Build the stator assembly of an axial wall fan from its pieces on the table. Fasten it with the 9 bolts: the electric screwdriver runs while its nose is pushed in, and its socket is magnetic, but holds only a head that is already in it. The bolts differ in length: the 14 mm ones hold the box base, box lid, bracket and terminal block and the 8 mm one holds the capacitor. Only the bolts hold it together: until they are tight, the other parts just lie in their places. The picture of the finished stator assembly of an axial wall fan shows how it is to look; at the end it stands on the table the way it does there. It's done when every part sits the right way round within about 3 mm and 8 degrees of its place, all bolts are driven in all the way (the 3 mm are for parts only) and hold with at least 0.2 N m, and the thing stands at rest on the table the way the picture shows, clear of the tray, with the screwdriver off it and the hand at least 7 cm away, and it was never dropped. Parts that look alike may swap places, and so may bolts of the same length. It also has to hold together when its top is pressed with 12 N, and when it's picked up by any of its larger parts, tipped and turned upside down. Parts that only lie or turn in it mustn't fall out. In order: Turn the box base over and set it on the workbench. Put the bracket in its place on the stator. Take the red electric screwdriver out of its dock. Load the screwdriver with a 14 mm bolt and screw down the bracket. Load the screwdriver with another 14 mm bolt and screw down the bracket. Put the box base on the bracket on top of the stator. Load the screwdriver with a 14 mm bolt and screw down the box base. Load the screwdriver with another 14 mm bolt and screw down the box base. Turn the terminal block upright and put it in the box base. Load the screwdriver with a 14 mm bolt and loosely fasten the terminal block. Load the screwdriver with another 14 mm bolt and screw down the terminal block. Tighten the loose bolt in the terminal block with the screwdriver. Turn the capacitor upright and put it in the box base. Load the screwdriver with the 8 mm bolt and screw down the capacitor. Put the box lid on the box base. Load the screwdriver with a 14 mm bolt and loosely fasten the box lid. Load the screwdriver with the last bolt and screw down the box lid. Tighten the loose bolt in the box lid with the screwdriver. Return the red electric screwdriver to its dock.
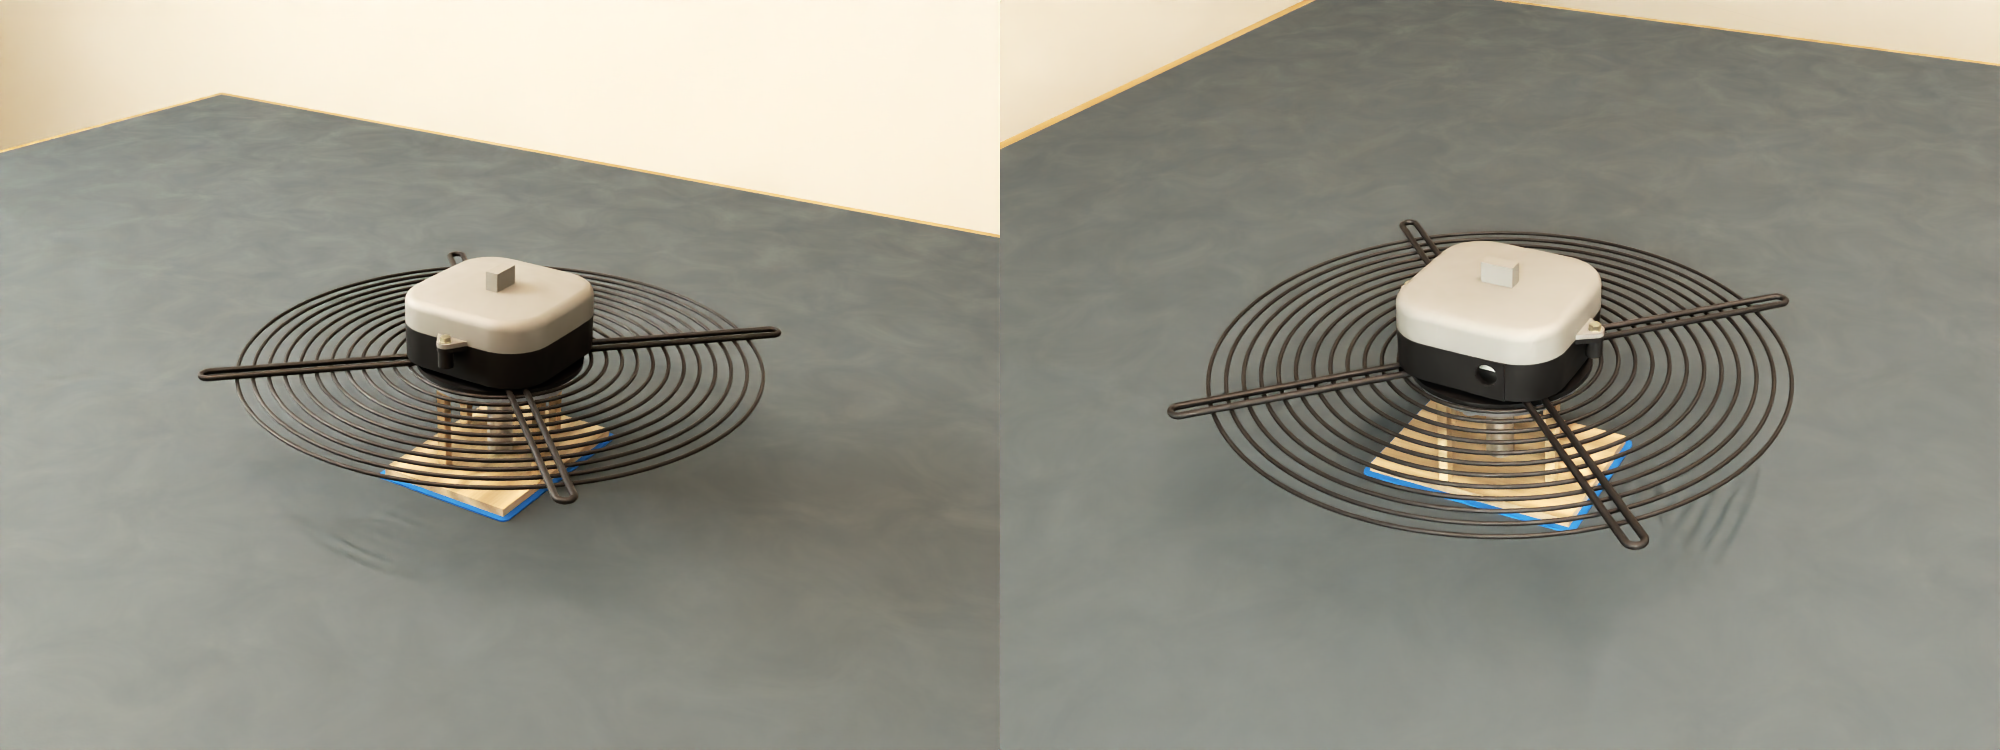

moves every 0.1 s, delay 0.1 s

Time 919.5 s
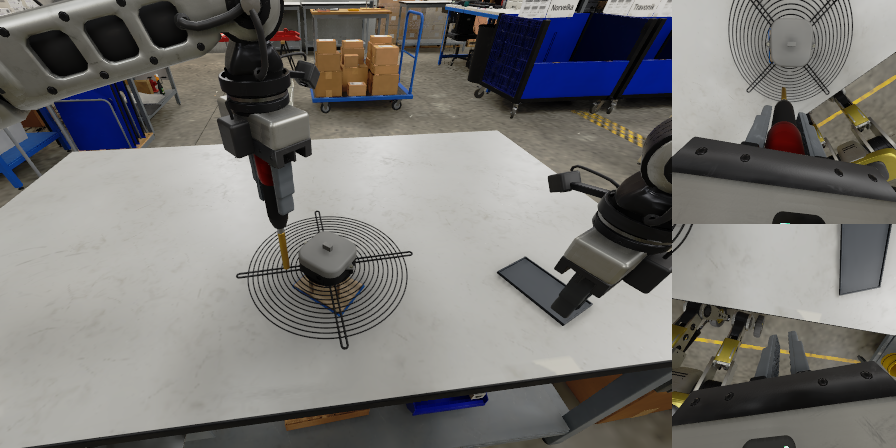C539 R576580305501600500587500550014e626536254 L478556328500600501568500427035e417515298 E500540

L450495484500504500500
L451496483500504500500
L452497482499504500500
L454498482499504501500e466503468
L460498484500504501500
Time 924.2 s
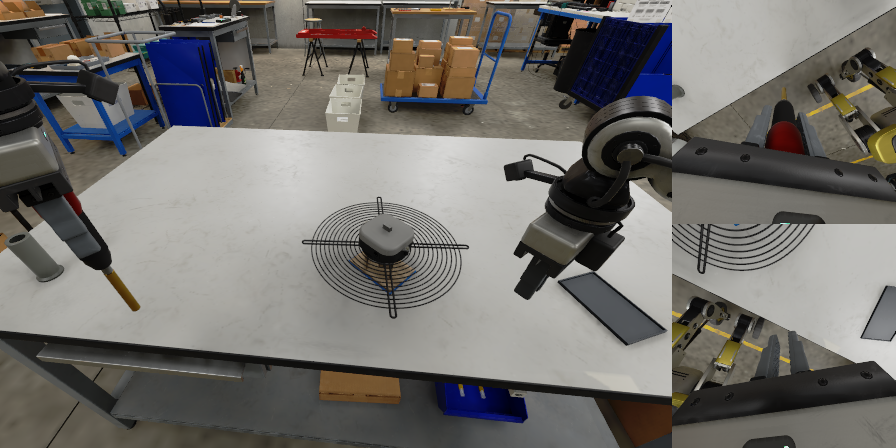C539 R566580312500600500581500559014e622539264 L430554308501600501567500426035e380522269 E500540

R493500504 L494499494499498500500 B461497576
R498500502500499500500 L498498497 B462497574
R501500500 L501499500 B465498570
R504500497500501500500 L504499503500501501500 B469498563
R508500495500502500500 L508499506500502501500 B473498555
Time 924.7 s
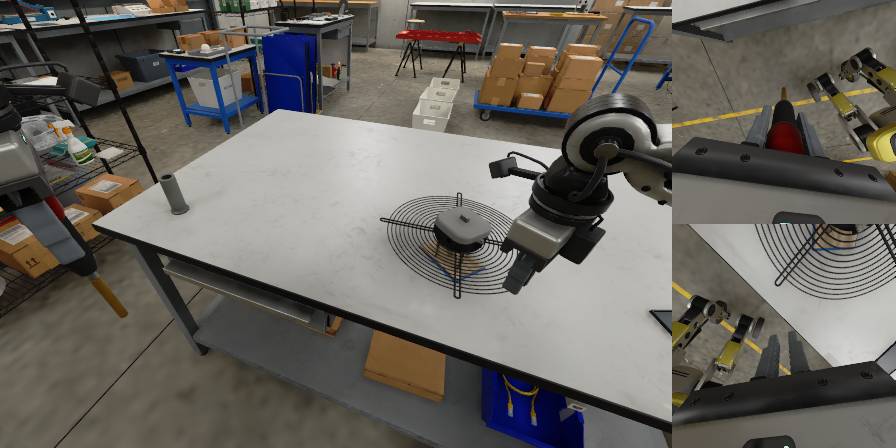C539 R564580314501600500580500560014e619540269 L428554306501600500569499428035e378522265 E500540

R513500493500503500500 L511499509500503500500 B477499545
R515501491500504500500 L514500510500504500500 B483500533
R516501489500505500500 L516500512500505500500 B490500520
R518501488500506500500 L519499513500505500500 B498500509
R516500489500505500500 L518499512500505500500 B508500508
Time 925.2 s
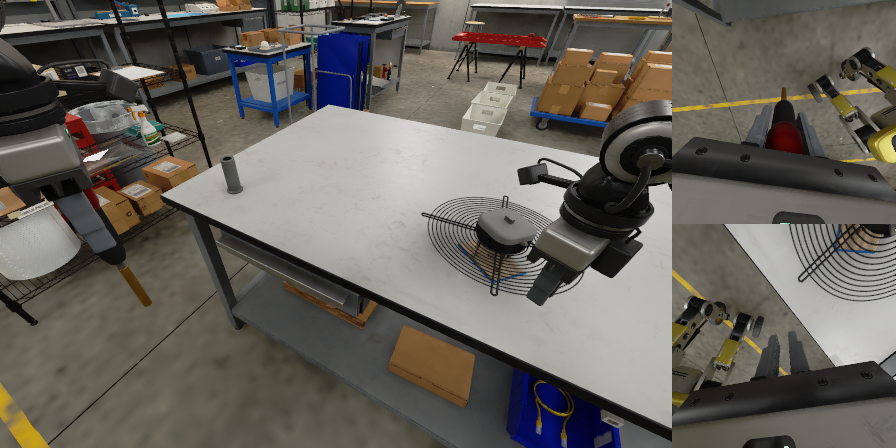C539 R571580309501600500584499554014e623539262 L434554311501600500564500423035e381521268 E500540

R508500495 B521500517
R497501504500499500500 L496500499500499500500 B535501530
R490501510500497500500 L488500494500496500500 B547502540
R487500512499496500500 L486500492500496499500 B555503548
R489500510499496500500 L489500492500496499500 B560503552
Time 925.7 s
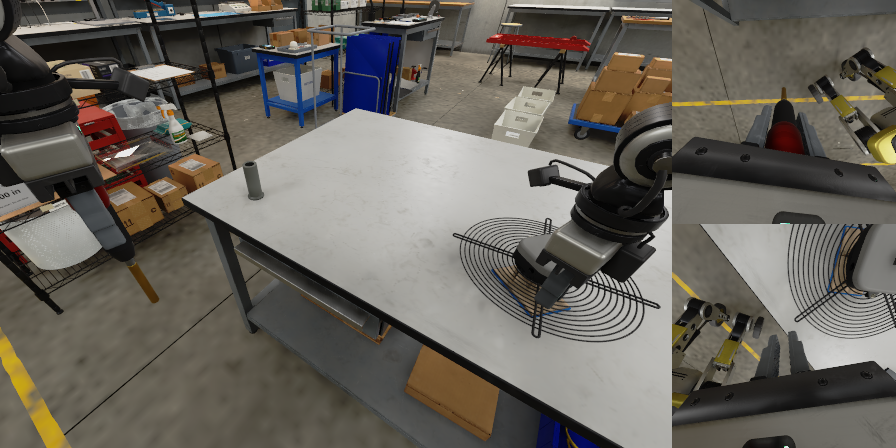C539 R571580309501600500584499554014e624538255 L435554311500600500564500423035e383521268 E500540

R491500507500497500500 L492500493500497500500 B561503554
R495500504501498500500 L496499496 B559503552
R499500500 B553502547
R503499497500501500500 L503498502499501500500 B544502539
R508499493500503500500 L507498505500502500500e505495507 B533501530
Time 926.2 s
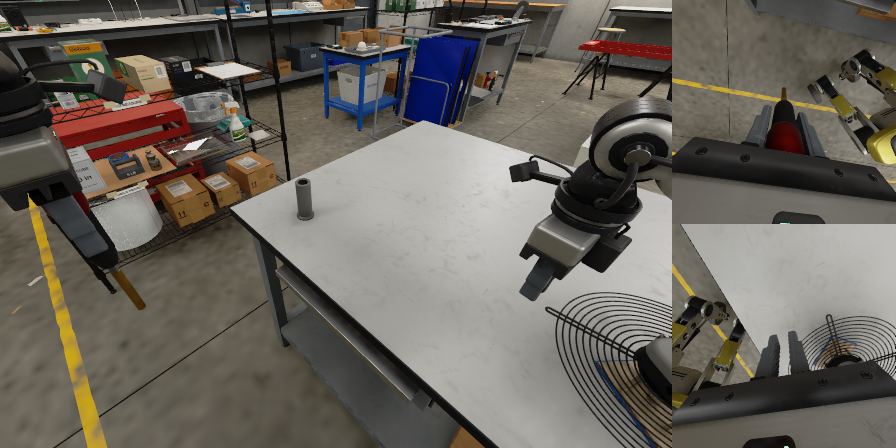C539 R568580311501600500582499557014e622539260 L432554309501600500566500425035e380522264 E500540

R511499490500504500500e508495486 L510499507500504500500 B520500518
R514499487500504500500 L514498508501505500500 B507500505
R516499485501505500500 L518498510501505500500 B500500492
R517500484501506500500 L519499511501505500500 B499500480
R517501485500506500500 L519499512500506500500 B500500468
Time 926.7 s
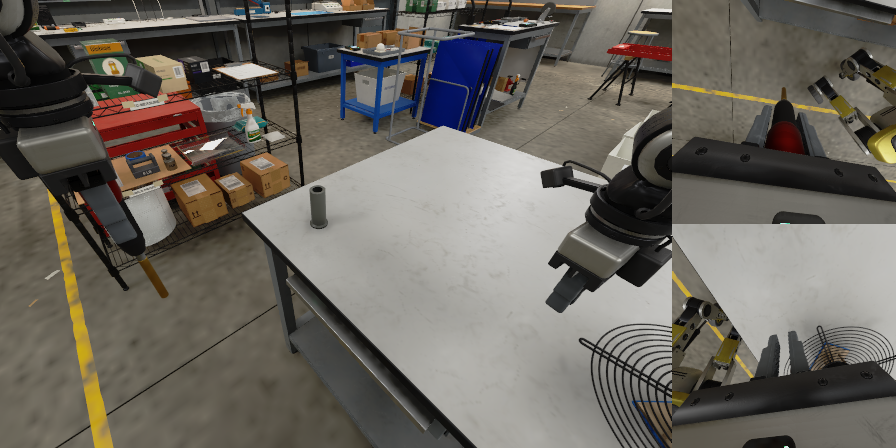C539 R575579305501600500586499550014e625537258 L439554314501600500560500420035e383519271 E500540

R517501486499505500500 L519499512500506500500 B501500457
R515500485500505500500 L519499510500505500500 B502500447
R514500486500505501500 L518499509500505500500 B503500438
R513500488500505500500 L516499508500504500500 B503500431
R510500489500504500500 L513499506500503500500 B502500427
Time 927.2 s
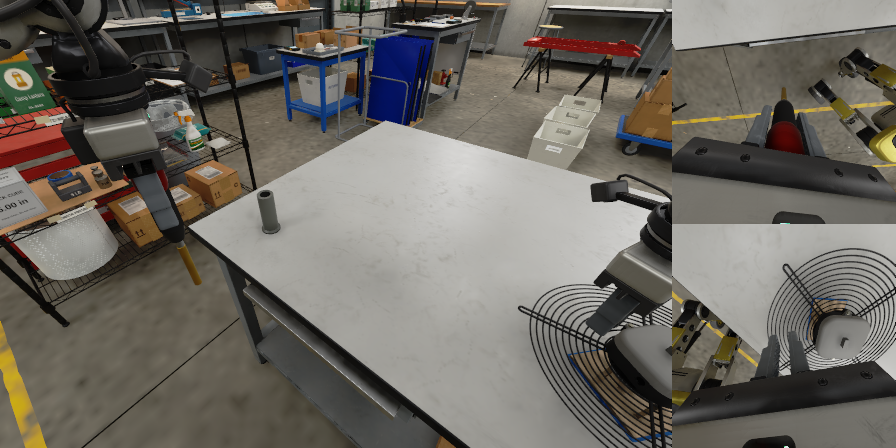C539 R584580297501600500591500541014e628533247 L449554320501600500552499415035e389518277 E500540

R507500491 L510499504501503500500 B502500424
R506499494500502500500 L507499503501502500500 B502500423
R503500497 L504499502500501500500 B502500424
L501499500 B502500427
R498500501500499500500 L498499498 B502500432
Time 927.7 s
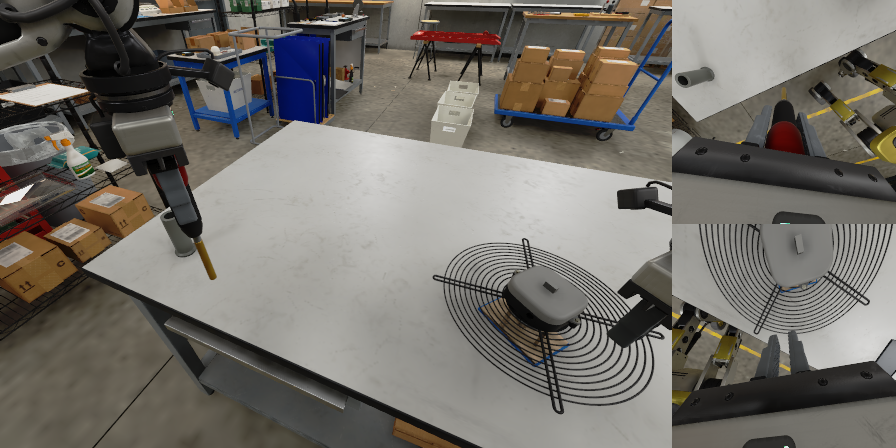C539 R586580294501600500593500538014e629530240 L453554322501600500549499413035e393518281 E500540

R496500505500498500500 L494499497500499500500 B501500439
R493500508500497500500 L490499495500497500500 B501499448
R491499510500497500500 L488499494500496500500 B501499458
R489499512500496500500 L485499493500496500500 B501500469
R486500513500495500500 L483499491500496500500 B500501481
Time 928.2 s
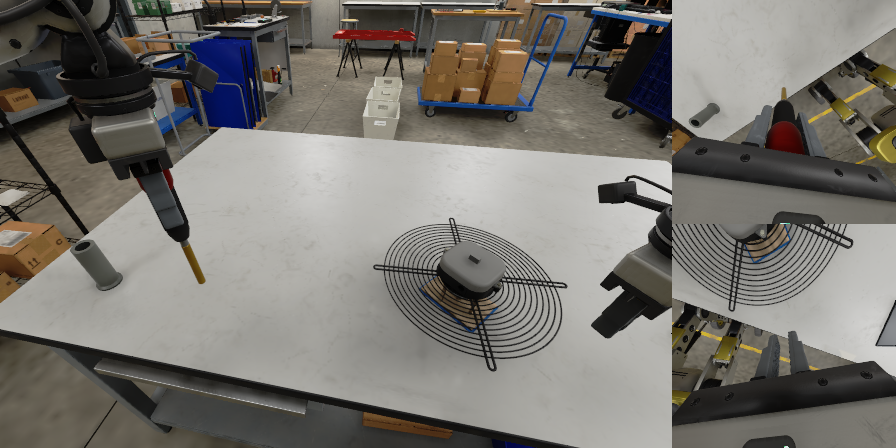C539 R583580298500600500591500542014e629532243 L449554320501600500552499415035e391518280 E500540

R484500514500495499500 L481499490500495500500
R485500514500495499500 L482499490500495500500
R489500511500496500500 L487499492500496500500
R494500505 L493499495500497500500
hold
